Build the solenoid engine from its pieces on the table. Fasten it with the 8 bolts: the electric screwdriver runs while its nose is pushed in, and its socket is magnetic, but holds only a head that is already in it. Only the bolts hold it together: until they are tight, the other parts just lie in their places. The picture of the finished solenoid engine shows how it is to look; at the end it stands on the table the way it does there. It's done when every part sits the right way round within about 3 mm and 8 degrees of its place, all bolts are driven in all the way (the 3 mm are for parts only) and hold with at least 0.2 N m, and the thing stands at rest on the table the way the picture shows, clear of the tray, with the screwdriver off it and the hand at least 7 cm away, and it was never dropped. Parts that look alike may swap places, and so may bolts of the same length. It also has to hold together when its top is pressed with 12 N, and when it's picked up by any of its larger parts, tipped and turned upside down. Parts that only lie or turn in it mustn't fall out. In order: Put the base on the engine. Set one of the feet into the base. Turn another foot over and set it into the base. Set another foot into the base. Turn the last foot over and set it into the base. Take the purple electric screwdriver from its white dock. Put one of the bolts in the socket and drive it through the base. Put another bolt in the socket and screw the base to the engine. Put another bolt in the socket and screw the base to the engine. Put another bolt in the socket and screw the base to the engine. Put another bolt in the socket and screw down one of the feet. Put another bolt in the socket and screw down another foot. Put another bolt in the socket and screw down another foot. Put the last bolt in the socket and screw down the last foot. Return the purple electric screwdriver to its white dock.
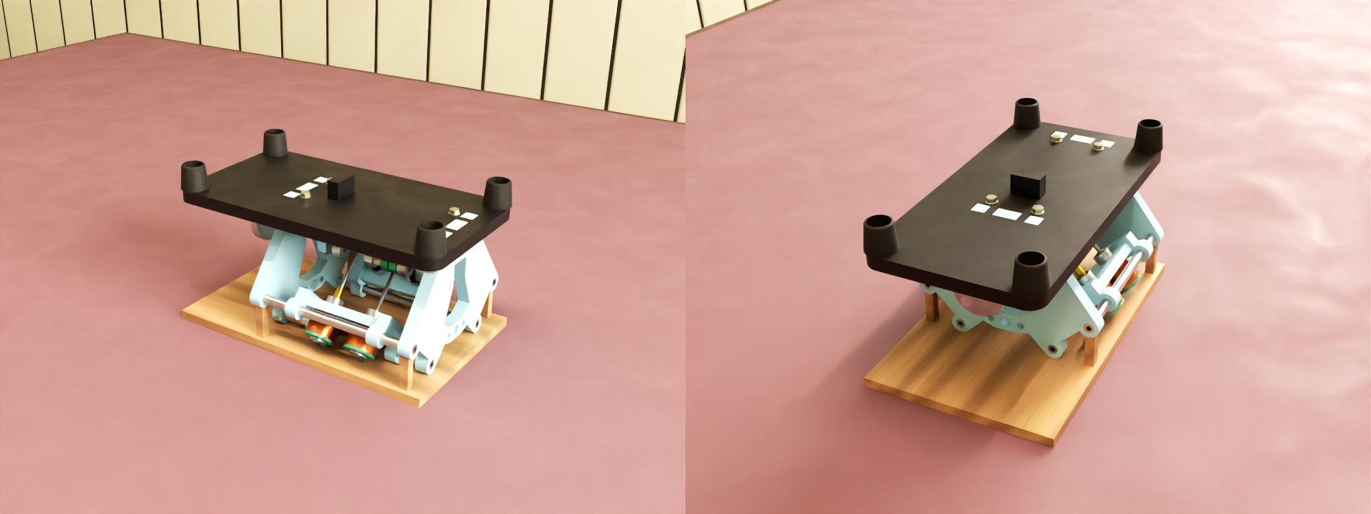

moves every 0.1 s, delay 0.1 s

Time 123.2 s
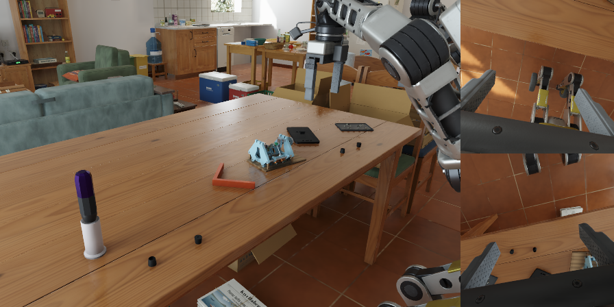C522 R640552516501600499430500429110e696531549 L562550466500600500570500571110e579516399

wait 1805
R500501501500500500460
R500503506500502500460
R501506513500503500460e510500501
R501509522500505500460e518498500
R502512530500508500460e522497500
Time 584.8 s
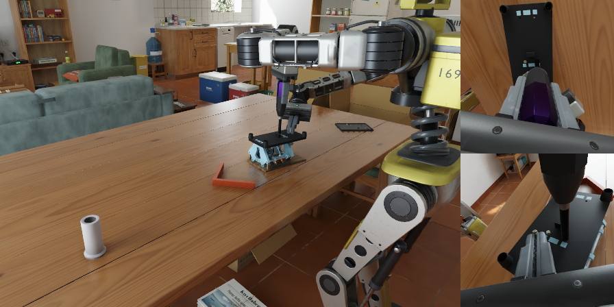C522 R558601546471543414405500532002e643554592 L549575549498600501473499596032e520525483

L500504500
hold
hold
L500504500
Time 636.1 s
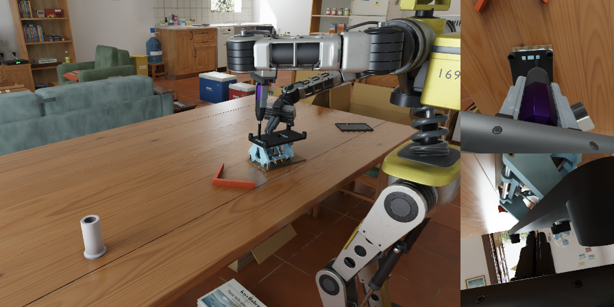C522 R539602544454545423586500448002e631551589 L530576536498600500473499596032e513525467

hold
hold
L500504500
hold
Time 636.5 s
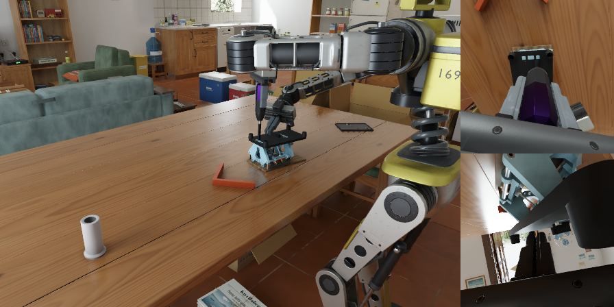C522 R539602544454545423586500448002e631551589 L530576536498600500472499596032e513525467

hold
hold
R500500501
hold
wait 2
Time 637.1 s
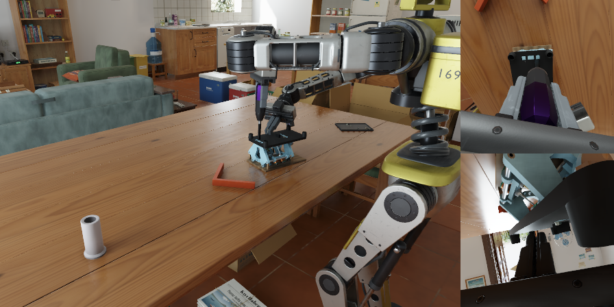C522 R539602544454545423586500448002e631551589 L530576536498600500473499596032e513525467

hold
hold
hold
hold
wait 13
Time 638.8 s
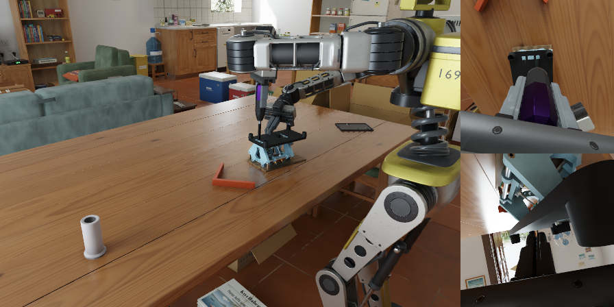C522 R539602544454545423586500448002e631551589 L530576536498600500473499596032e513525467

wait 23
R500502500
R500503500
R500505500
R499505500 L500503500
R499504500 L500501500
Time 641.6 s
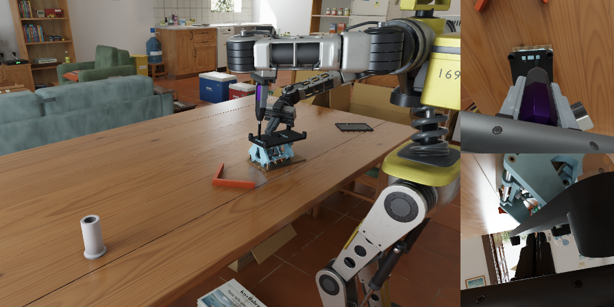C522 R539603544454545423586500448002e631552589 L530576536498600500473499596032e513525467

R500504501 L500498500
R500504501 L500495500
L500490500
L500485500
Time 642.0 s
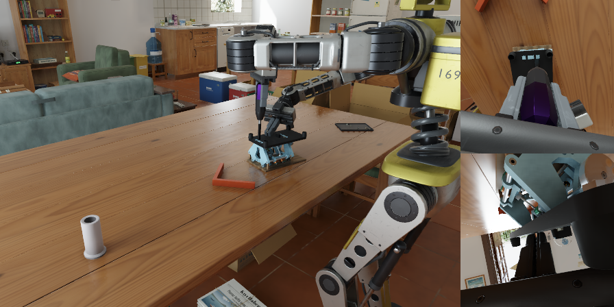C522 R539603544454544423586500449002e630552588 L531575536498600501473499596032e513525467

L499485500
L499486500
L500485500
L500484500
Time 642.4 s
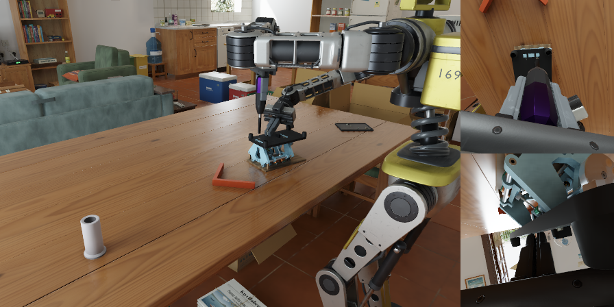C522 R539603544454544423586500449002e630552588 L530569536498600501473499596032e513522467

L500484501
L500485501
R500503501 L504486503
R500500501 L512489509
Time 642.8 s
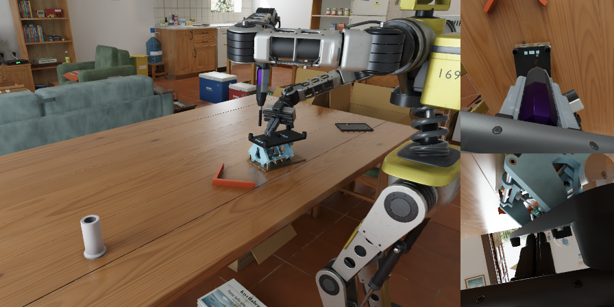C522 R539603544454544423586500449002e630552588 L531562536498600501473499596032e513519468

R502496502500500500500 L521492516
R506490505499500501500 L530494523
R512486508496500502500 L536496526
R521485513494500504500 L538497527
